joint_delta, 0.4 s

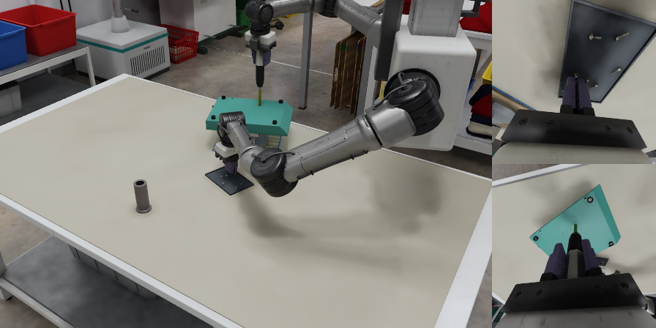R joints 104 56 -99 107 97 -97 -17, 491 -313 303, -5 -10 -99, -93 38 1, 28. L joints 57 9 -74 76 54 -87 22, 543 -18 28, 5 -4 -100, 64 77 0, 3. Torso joints 314. Base. Camera 228 1299 899, 17 -83 -53, -98 -19 -1

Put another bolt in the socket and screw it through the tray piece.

R497502498504495506503472 L534512471563476476443503
